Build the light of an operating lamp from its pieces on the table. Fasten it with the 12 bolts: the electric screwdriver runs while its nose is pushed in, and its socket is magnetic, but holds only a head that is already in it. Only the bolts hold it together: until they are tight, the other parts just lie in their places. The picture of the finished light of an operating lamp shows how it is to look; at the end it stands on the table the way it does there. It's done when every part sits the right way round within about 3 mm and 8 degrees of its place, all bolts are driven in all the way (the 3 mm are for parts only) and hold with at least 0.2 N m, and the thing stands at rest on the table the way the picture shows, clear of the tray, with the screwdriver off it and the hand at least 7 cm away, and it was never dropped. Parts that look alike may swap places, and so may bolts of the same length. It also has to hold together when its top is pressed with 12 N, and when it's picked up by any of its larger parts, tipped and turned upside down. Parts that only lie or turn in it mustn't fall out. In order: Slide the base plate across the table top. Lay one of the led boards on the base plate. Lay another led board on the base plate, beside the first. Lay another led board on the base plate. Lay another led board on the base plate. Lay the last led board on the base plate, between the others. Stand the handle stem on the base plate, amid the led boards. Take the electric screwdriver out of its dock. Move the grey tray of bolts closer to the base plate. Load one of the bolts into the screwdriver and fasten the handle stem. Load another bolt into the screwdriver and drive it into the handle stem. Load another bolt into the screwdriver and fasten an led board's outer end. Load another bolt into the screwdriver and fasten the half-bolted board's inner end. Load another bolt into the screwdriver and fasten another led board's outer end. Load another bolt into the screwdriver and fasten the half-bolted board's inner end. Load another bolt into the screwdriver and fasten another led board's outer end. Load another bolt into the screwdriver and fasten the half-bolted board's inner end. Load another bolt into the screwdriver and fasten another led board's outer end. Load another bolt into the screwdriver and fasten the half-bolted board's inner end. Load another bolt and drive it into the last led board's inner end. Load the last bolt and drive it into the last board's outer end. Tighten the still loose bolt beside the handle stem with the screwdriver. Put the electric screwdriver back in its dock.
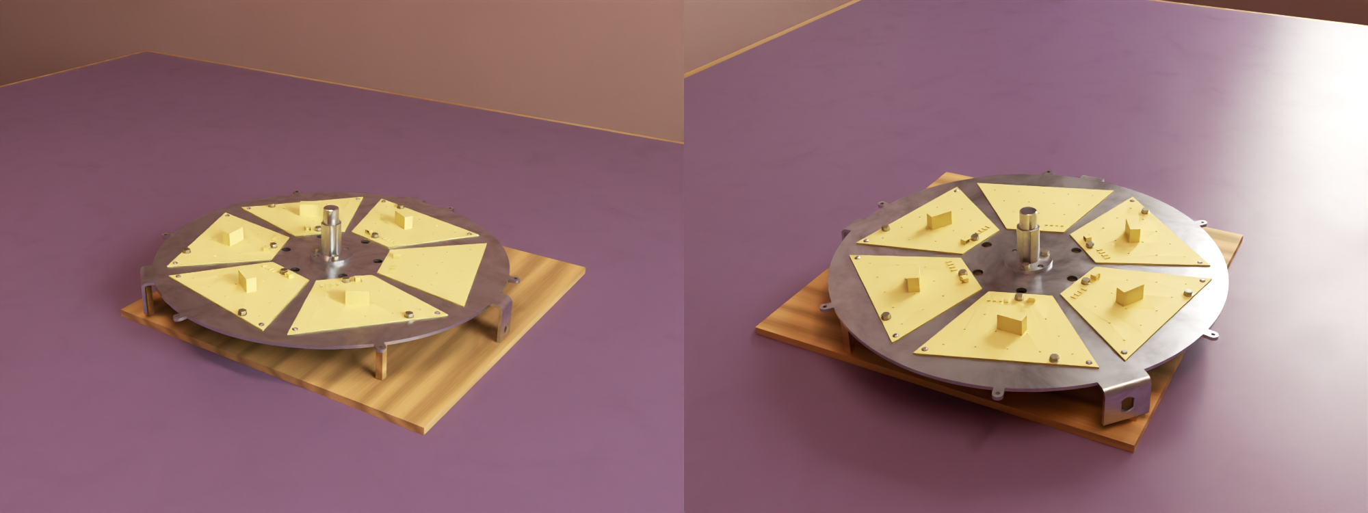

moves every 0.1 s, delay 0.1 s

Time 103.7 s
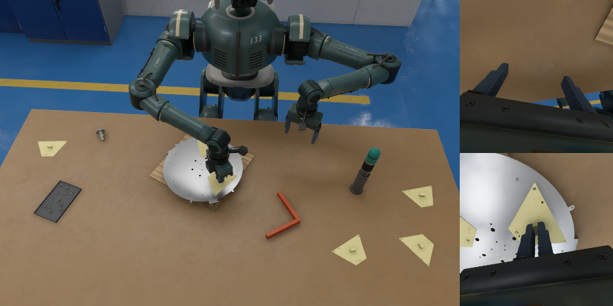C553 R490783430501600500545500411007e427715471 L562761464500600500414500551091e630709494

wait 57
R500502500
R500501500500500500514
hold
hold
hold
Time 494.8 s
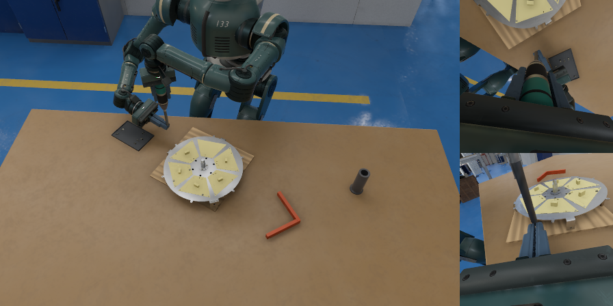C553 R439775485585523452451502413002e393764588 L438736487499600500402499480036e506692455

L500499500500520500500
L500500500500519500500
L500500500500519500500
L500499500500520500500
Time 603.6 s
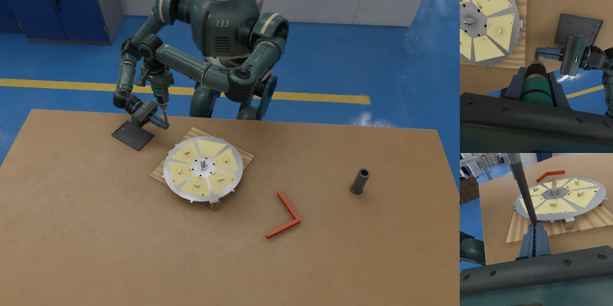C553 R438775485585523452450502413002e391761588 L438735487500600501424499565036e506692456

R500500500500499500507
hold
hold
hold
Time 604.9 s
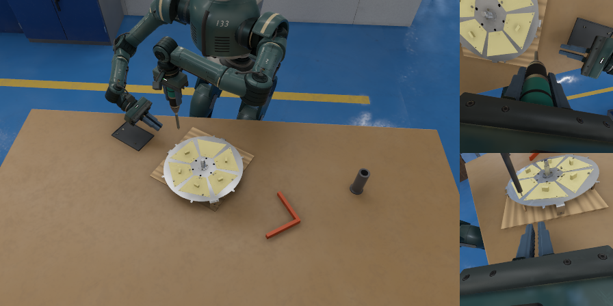C553 R429777485576550457449504414008e381751584 L455735481499600501415499553036e526693450

R477509496514501522500 L550502481500488499500
R476509496514502522500 L550503481501488499500
R476508497514502522500 L550504481501488500500
R476507498514502522500 L549505481500488500500
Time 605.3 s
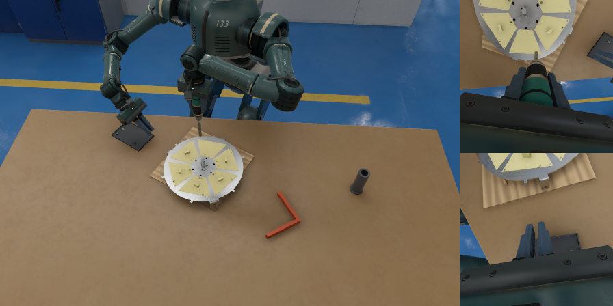C553 R418781484554578469445505416008e377743574 L476736472499600501407499537036e550696449

R476507497513502522500 L549504480500488499500
R476507497513502522500 L542506483500490499500
R476506497513502523500 L533510487500492500500
R478506498512502521500 L522513492500494499500
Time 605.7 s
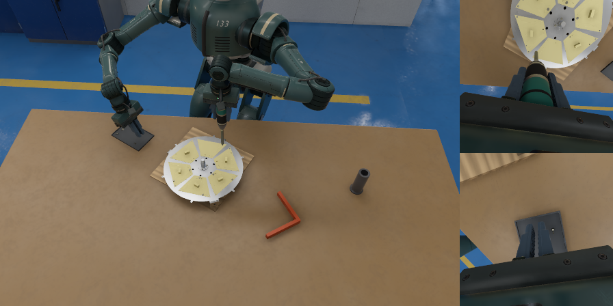C553 R408784483525596486441503419008e377736563 L495739465499600501402499522036e570699455

R481508498510502518500 L511512496
R486509498508501513500 L503508499
R492508499504501507500
R497505500501500503500
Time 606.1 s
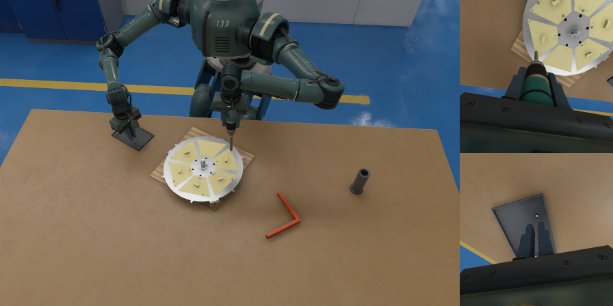C553 R400787482502600499439501421008e380733555 L499744463500600501402500518036e573701457

R499502500500500501500
hold
hold
hold
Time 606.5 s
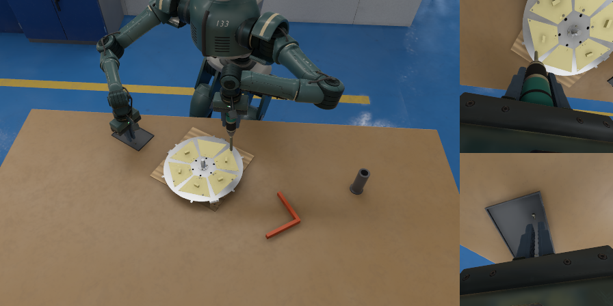C553 R400788482501600500439500421008e380734555 L499744463500600501402500518036e573701457

hold
hold
hold
hold
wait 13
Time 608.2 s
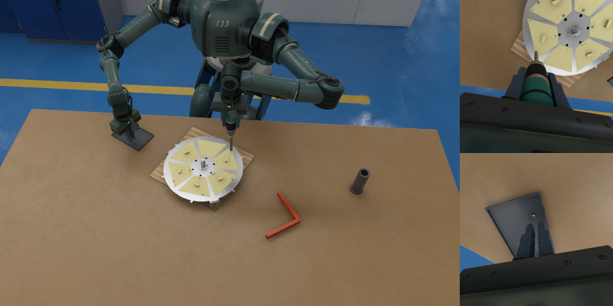C553 R400788482501600500439500421008e380734555 L499744463500600501402500518036e573701457

hold
hold
hold
hold
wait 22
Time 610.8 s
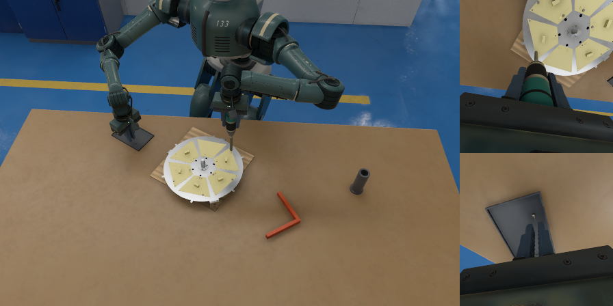C553 R400788482501600500439500421008e380734555 L499744463500600501402500518036e573701457

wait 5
R501501500500501500500 L500499500
R502504500500503500500 L500501500
R503506500500504500500 L500502499
R502506499500504501500 L500502499
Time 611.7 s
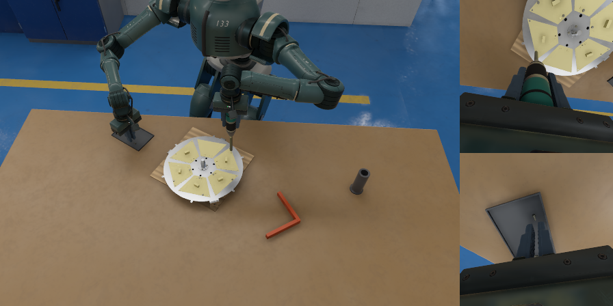C553 R400789482501600499437500423008e380734555 L499745463500600501402500518036e573701457

R502505499500504501500 L500502500
R501505499 L500502500
R500505500 L501502500
R500504500 L500502500
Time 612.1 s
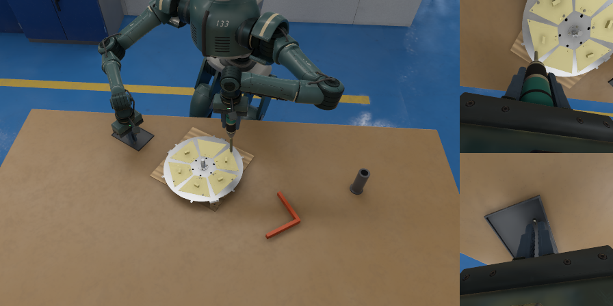C553 R401792482500600500433499425008e381735554 L499746463500600501402500518036e574702457

R500503500 L500502501
R500499500 L500499500
hold
L500499500
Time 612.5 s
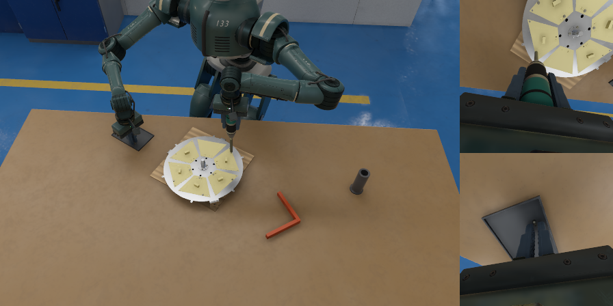C553 R401792482500600500433499425008e381735555 L499746463500600501402500518036e574702457

hold
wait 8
L500499501
hold
L500500501
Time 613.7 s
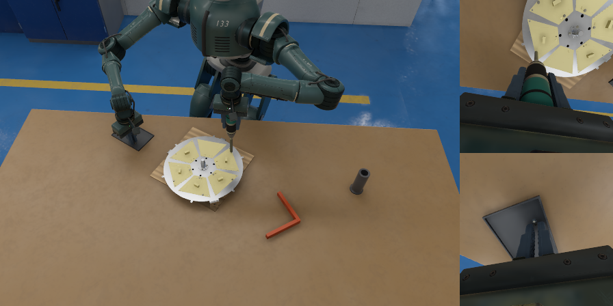C553 R401792482500600499433499425008e381735555 L499746463500600501402500518036e574702457

L500501501
L500502501
L501502500
hold
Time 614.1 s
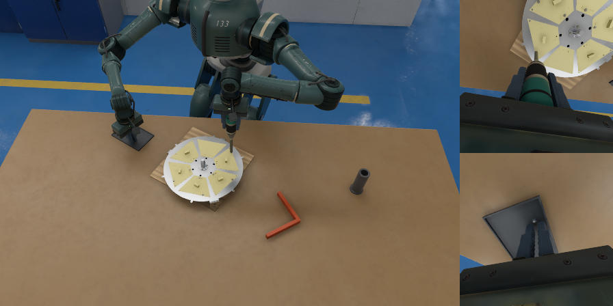C553 R401792482500600499433499425008e381735555 L499747463500600501402500518036e574702457

hold
L500499500500500500500
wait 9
R500501500 L500500500
R500503500 L500502500
R500503500 L500504500
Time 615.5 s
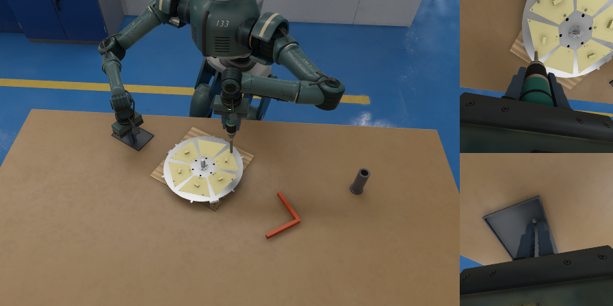C553 R401793482500600499433499425008e381736555 L499748463500600501402499518036e574702457

R500503499500500500492 L500505500
hold
R500501500 L500504500
hold
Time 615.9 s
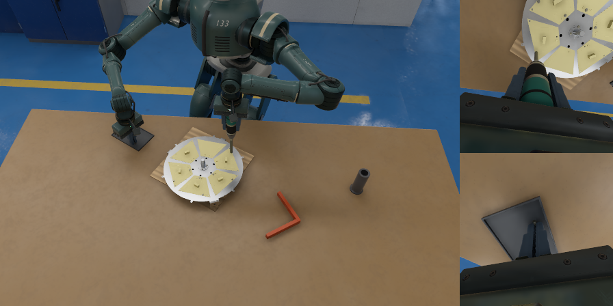C553 R401793482500600499434499425001e381736554 L499748463500600501402499518036e574702457

L500505499
hold
L500505500
L500505500
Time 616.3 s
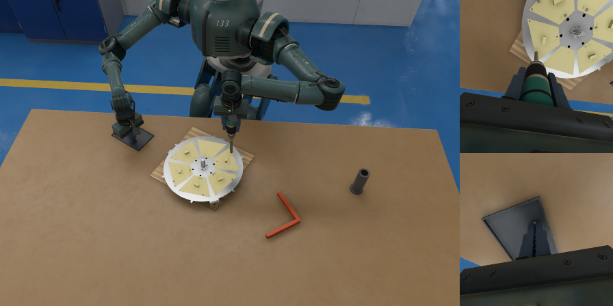C553 R401793482500600499433499425002e381736555 L499749463500600501402499518036e574703457

R500500500
R500496500 L500505499
R501491500
R503485499499500498500
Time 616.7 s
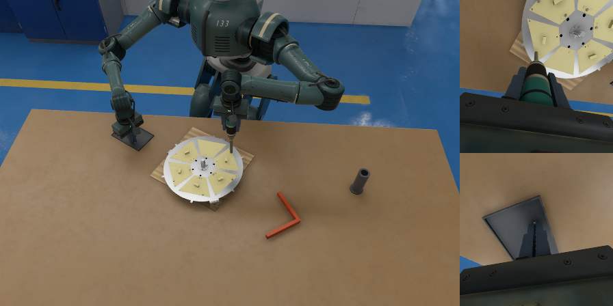C553 R401791482500600499433499425002e381735555 L499749463500600502402500518036e574703457

R507483500497499493500 L500505500
R515487501492497486500
R523492502489496481500
R526493502487496478500
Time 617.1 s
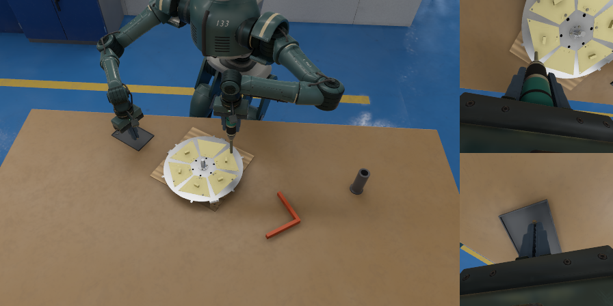C553 R407786482517598489436503423002e378736561 L499749463500600501402500518036e574703457

R527493502486497477500
R527493502486497477500
R527493502485496477500
R526492502485496477500
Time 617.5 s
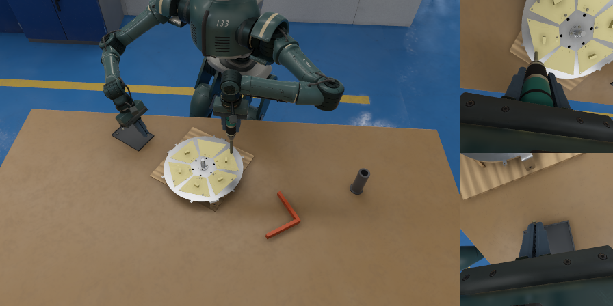C553 R419783483549582472442507419002e378743572 L499749463500600501402500518036e574703457

R526491502485497477500
R526490502484497478500
R525490502484498478500
R524490503484498478500
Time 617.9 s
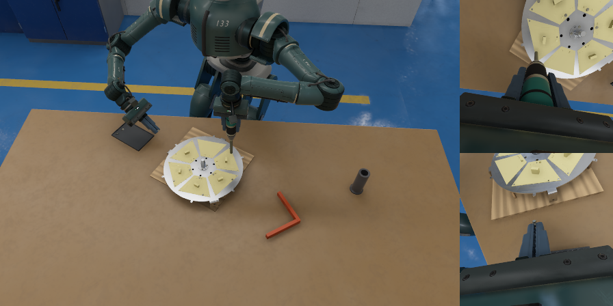C553 R430779484573554458448505415002e382751582 L499749463500600501402500518036e574703457

R522490503485498479500
R517492502488499483500
R512495502491500488500
R506498501495500494500
